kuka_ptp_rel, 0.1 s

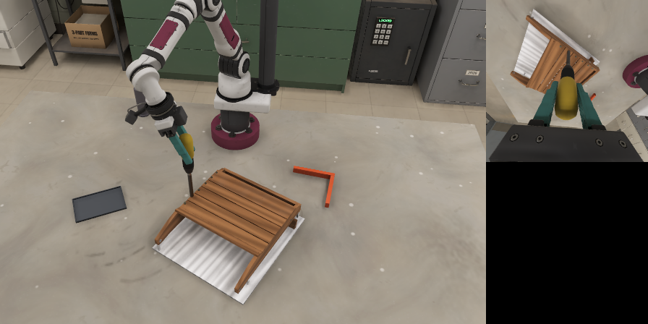R joints 20 23 90 -9 91 -147, 381 -61 247, -2 34 -94, -100 -7 0, 35. Camera 1177 185 997, -72 -10 -69, -13 99 0

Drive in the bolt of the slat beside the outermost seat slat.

GRIP(25.5)
